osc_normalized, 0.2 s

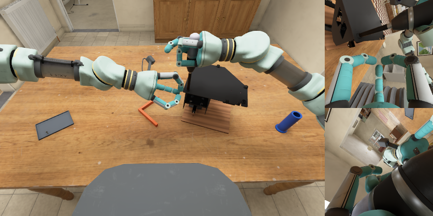R 506 -16 367, 9 100 -4, -98 8 -17, 2, tips 0 0 136, -4 -3 82, 14 -16 80. L 451 -64 248, 0 -94 -34, 15 -33 93, 12, tips 0 14 133, 12 -7 133, -13 -7 133. Base. Camera 101 -1 598, 64 -1 -77, -1 -100 0

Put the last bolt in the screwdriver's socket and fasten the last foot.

[0.000, 0.000, 0.000, 0.000, 0.000, 0.000, 0.96, 0.000, 0.000, 0.000, 0.000, 0.000, 0.000, -0.013, 0.000, -0.006, 0.000, 0.000, 0.000, 0.000, 0.000, 0.000, 0.83, 0.000, 0.000, 0.000, 0.000, 0.000, 0.000, 0.000, 0.000, 0.000, 0.000, 0.000, 0.000]
